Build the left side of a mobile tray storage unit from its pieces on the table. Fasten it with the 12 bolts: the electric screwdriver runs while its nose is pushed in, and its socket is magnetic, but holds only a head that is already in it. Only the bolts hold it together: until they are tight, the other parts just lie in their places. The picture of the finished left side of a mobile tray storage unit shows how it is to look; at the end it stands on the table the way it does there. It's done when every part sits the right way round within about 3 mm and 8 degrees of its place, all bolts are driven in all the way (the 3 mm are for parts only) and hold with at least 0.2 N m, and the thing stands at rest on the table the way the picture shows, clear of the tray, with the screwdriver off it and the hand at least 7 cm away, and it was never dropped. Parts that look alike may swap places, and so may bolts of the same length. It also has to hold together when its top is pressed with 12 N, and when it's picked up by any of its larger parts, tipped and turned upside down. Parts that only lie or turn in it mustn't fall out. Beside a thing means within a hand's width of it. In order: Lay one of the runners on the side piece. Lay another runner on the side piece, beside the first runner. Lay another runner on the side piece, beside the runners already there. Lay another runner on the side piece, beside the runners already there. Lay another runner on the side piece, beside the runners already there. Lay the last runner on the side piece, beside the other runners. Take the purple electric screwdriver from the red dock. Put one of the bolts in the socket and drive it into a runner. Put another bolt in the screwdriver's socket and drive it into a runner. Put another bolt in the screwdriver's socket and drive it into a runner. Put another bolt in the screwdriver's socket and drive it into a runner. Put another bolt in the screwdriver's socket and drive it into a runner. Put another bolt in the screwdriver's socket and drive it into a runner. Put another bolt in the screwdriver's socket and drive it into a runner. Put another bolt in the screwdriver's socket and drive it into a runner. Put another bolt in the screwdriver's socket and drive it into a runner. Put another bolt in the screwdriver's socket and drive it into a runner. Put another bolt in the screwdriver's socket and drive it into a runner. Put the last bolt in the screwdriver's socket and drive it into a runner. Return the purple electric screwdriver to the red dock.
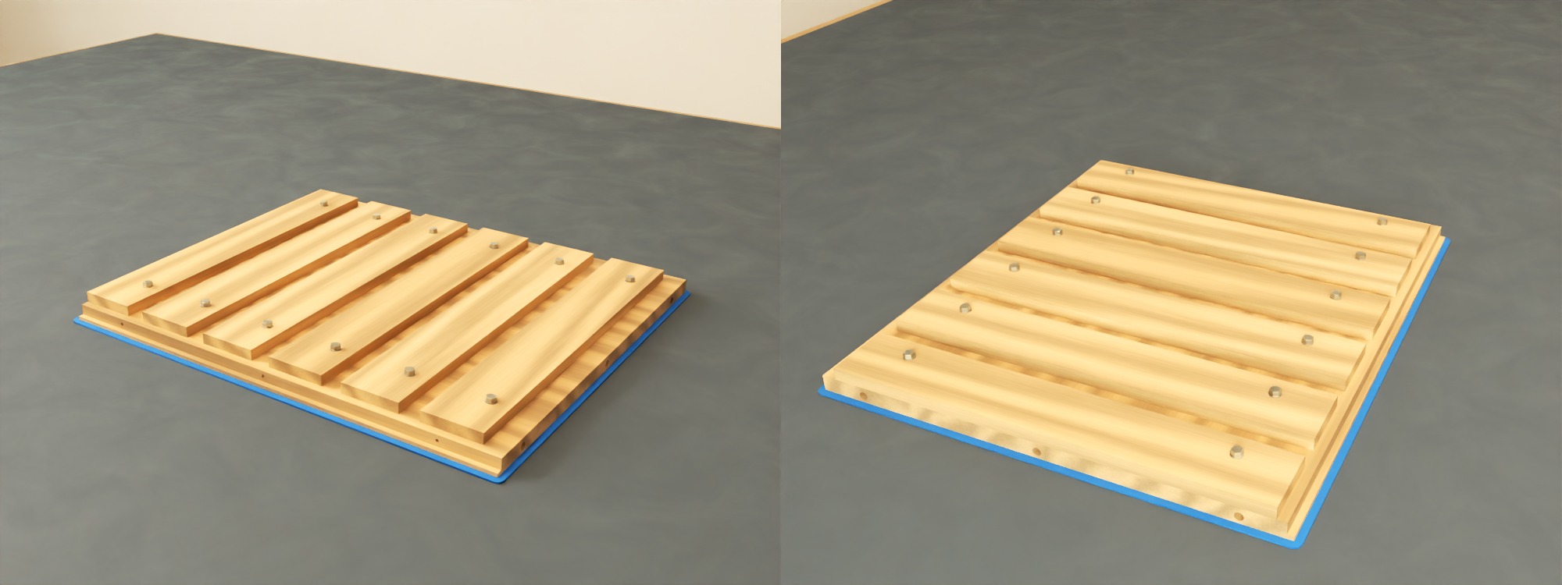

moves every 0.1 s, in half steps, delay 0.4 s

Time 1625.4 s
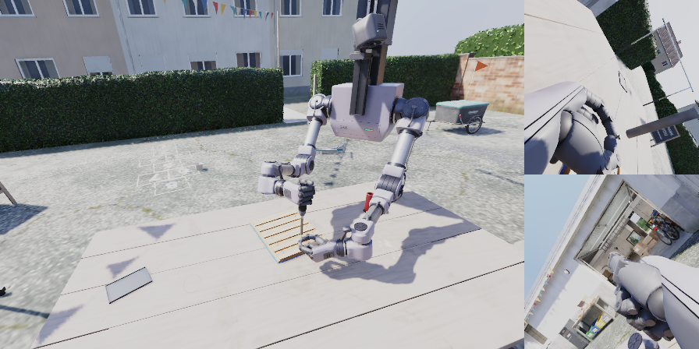C524 R544601436600494497497490401000t554600578i521535563m505532559r489529552l474534564e543616529 L527656437432497574571472564000t515459608i521448609m505455563r488457556l472460551e627626477

L500494500r500500501l500500501
L500496500t501497499i500503499
L498496500
hold
hold
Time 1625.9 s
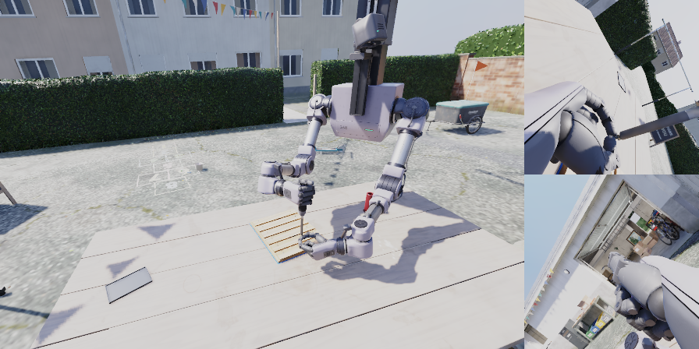C524 R544601436600494497497490401000t554600578i521535563m505532559r489529552l474534564e543616529 L528655437432497574571472564000t515459608i521448609m505456566r488458559l473461553e627626478

Li500503498
hold
hold
hold
hold
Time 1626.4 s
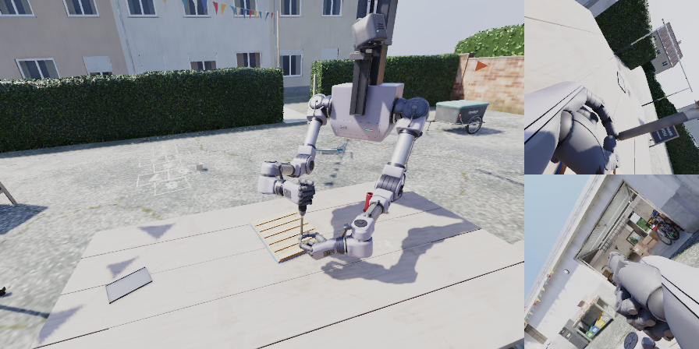C524 R544600436600494497497490401000t554600578i521535563m505532559r489529552l474534564e543616529 L527654437432497574571472564000t515459608i521448609m505456567r488458559l473461554e627626478

hold
hold
L500502500
L502508500
L502512499
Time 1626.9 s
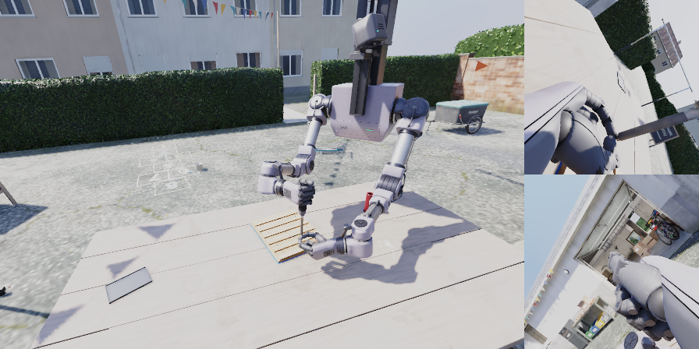C524 R544601436600494497497490401000t554600578i521535563m505532559r489529552l474534564e543616529 L527654437432497574571472564000t515458608i521448609m505456567r488458559l473461554e627626478

L500514498
L498514500
L500510500
L500506500
hold
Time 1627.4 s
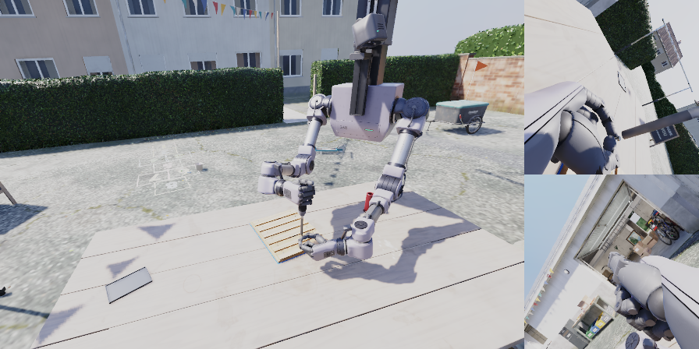C524 R544601436600494497497490401000t554600578i521535563m505532559r489529552l474534564e543616529 L527656437432497574571472564000t515458608i521448609m505456567r488458559l473461554e627626477

hold
hold
hold
hold
hold
hold
